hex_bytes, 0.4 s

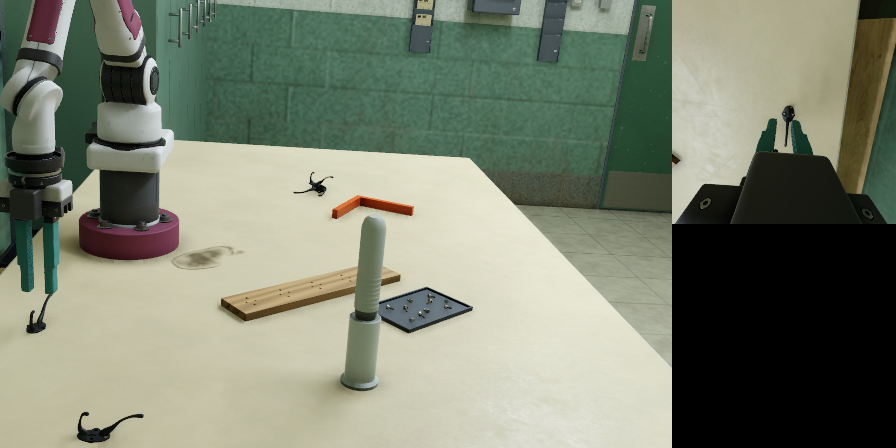R -358 423 975, 1 100 -1, -100 1 6, 20. Camera 1252, 2 31 95, 100 -8 0

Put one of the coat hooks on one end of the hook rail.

7FE8238827FD7DF82EC0B
